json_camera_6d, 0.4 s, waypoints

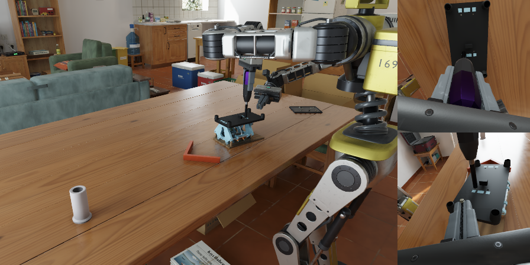R 257 -112 1304, -48 62 -62, -87 -21 45, 2. L 192 -180 1210, -2 92 38, -28 -37 89, 32. Base. Camera 520, 1 -92 -38
{"right": {"position": [0.257, -0.112, 1.304], "rotation": [-0.150, -0.754, -0.640, -0.867, -0.211, 0.452], "gripper": 0.002}, "left": {"position": [0.192, -0.180, 1.210], "rotation": [-0.960, 0.087, -0.265, -0.278, -0.373, 0.885], "gripper": 0.032}, "base": [0.000, 0.000, 0.000]}

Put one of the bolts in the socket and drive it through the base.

{"right": {"position": [0.226, -0.088, 1.269], "rotation": [-0.117, -0.821, -0.559, -0.860, -0.198, 0.470], "gripper": 0.000}, "left": {"position": [0.192, -0.175, 1.212], "rotation": [-0.960, 0.089, -0.264, -0.278, -0.376, 0.884], "gripper": 0.022}, "base": [0.000, 0.000, 0.000]}
